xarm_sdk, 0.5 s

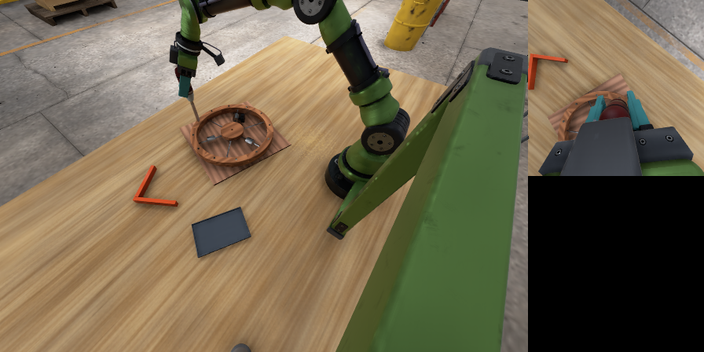R 587 145 174, 27 32 -91, 77 -64 0, 39. Camera 23 444 534, 34 -44 -83, -79 -61 0
arm.set_servo_cartesian([586.6, 145.0, 174.1, 179.7, -25.0, 50.4])
arm.set_gripper_position(356)

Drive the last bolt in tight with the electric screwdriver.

arm.set_servo_cartesian([586.2, 144.1, 159.6, 179.4, -25.2, 50.5])
arm.set_gripper_position(266)
